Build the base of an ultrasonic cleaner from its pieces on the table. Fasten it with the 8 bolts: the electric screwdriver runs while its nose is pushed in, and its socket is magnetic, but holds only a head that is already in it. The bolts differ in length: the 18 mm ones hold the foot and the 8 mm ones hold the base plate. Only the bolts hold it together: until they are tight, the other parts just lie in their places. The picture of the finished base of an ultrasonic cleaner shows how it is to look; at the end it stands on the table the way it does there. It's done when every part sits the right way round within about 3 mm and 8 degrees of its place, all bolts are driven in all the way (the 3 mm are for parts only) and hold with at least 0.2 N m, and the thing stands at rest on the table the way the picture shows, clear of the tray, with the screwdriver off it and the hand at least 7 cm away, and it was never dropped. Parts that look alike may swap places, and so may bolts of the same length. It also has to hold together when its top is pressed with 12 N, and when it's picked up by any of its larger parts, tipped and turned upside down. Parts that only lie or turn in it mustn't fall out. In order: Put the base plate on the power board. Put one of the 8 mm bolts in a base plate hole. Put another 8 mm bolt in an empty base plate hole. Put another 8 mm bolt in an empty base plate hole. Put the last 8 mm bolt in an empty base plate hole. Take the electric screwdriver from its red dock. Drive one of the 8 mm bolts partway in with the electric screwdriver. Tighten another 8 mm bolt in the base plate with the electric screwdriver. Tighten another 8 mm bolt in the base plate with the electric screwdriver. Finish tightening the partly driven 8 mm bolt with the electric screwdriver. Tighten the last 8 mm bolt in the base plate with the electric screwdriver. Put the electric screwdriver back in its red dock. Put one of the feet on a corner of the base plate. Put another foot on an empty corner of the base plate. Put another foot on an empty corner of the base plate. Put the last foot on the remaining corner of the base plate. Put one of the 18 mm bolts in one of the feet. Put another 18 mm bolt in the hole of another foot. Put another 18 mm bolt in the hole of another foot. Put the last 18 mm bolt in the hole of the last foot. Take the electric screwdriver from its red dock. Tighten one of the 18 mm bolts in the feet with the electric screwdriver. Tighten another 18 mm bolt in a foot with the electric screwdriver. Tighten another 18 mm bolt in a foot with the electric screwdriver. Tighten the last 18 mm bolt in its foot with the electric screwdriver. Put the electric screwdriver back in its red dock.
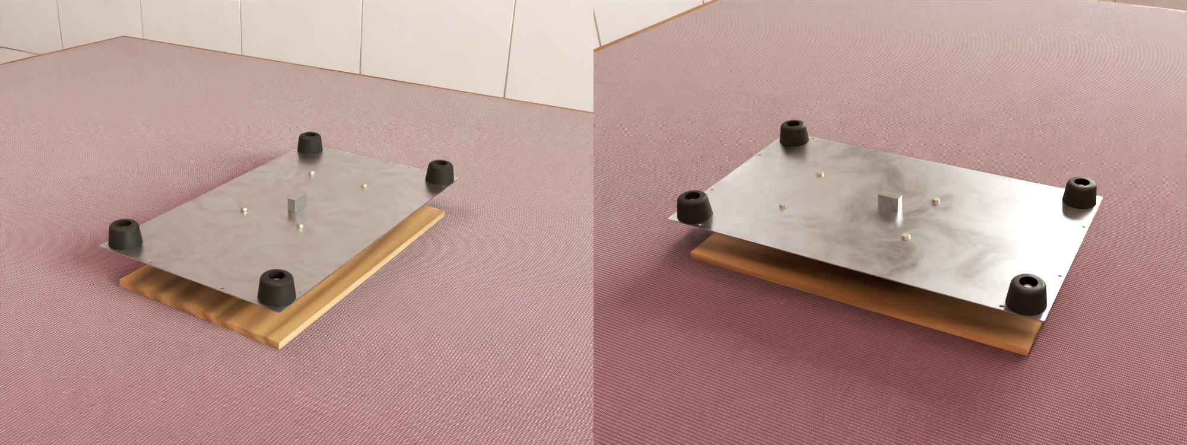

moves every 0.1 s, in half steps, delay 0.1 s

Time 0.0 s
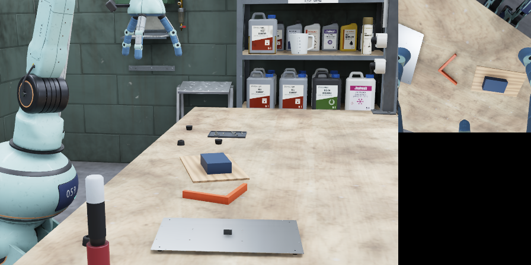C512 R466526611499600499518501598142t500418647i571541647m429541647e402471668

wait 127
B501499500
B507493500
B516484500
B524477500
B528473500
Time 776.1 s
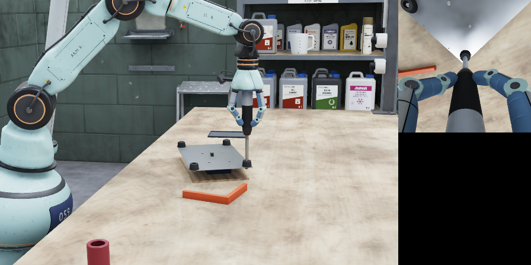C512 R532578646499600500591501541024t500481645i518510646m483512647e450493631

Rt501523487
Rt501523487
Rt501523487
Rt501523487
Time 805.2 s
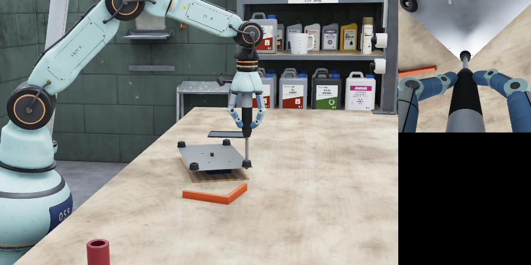C512 R532580645499600499591501541024t500481646i518510646m483512646e450493632

R500508500t502521489
Rt502521489
Rt502521489
Rt502521489
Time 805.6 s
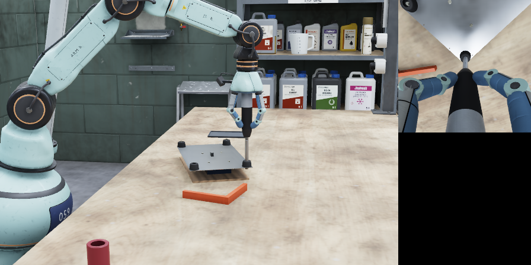C512 R532580645499600499591501541024t500481646i518510646m483512646e450493632

Rt502521489
Rt502521489
Rt502521489
Rt502521489
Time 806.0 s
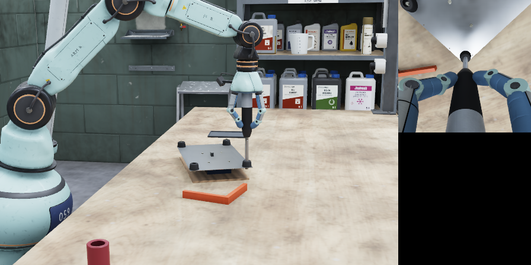C512 R532580645499600499591501541024t500481646i518510646m483512646e450493632

Rt502521489
Rt502521489
Rt502521489
Rt502521489
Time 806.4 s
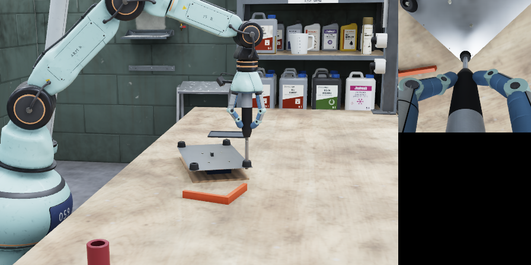C512 R532580645499600499591501541024t500481646i518510646m483512646e450493632

Rt502521489
R498508500t502521489
R498510500t502521489
R500512500t502521489
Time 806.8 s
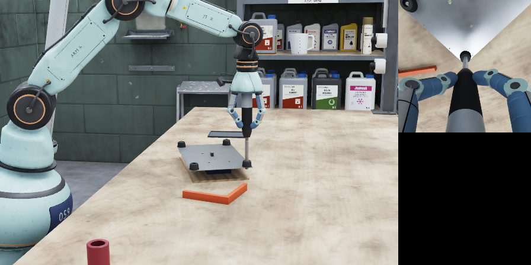C512 R532580645499600499591501541024t500481646i517510646m483512646e450493631

R500516500t502521489
R500516500t502521489
R500516500t502521489m538483471
Rt502521489
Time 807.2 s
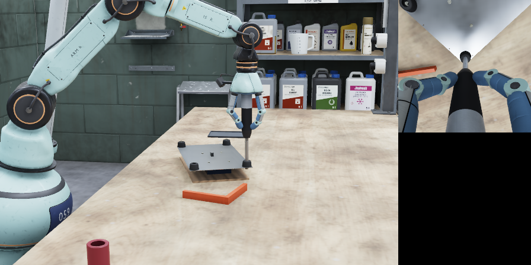C512 R532580645500600499591501541024t500481646i517510646m483512646e450493632

R500518500t502521489
Rt502521489
Rt500527483i465480472m535478471
hold
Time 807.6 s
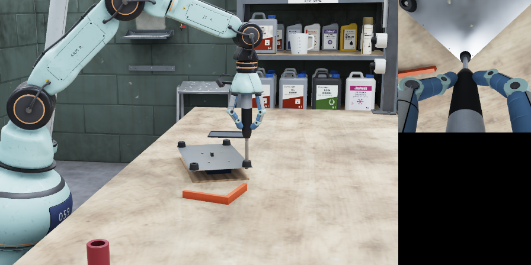C512 R532580645500600499591501541024t500481646i518510646m483512646e450494632

hold
hold
hold
hold
